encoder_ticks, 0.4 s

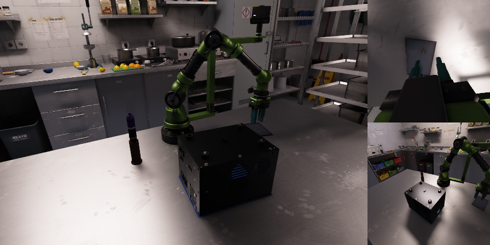R joints -49 28 21 105 -28 59 58, 163 376 77, -2 -2 -100, 3 -100 2, 39. Camera 886 -369 524, -83 38 -42, 43 90 -3
1492,2372,2292,3239,1730,2723,2711,39

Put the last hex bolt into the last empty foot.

1465,2401,2286,3251,1717,2658,2748,39
